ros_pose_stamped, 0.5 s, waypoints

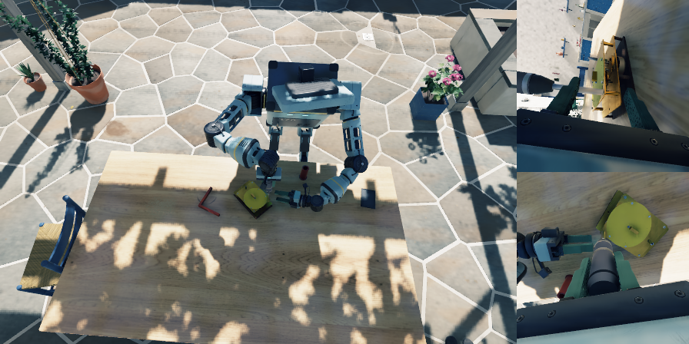R 534 -136 1005, 0 3 -100, 0 -100 -3, 34. L 517 -83 838, -22 -96 -17, 4 16 -99, 66. Base. Camera 1157 -151 2187, -50 -3 -86, -6 100 0
right_pose: {position: {x: 0.5342, y: -0.1363, z: 1.0048}, orientation: {x: -1.000, y: 0.000, z: 0.001, w: 0.017}}
right_gripper: {position: 0.0341}
left_pose: {position: {x: 0.5165, y: -0.0827, z: 0.8377}, orientation: {x: -0.089, y: -0.760, z: 0.640, w: 0.072}}
left_gripper: {position: 0.0662}
base: {forward: 0.0000, left: 0.0000, turn_left: 0.000}

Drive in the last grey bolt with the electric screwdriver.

right_pose: {position: {x: 0.5336, y: -0.1385, z: 1.0040}, orientation: {x: -1.000, y: 0.001, z: 0.004, w: 0.005}}
right_gripper: {position: 0.0242}
left_pose: {position: {x: 0.5167, y: -0.0830, z: 0.8378}, orientation: {x: -0.089, y: -0.760, z: 0.640, w: 0.072}}
base: {forward: 0.0001, left: -0.0002, turn_left: 0.000}
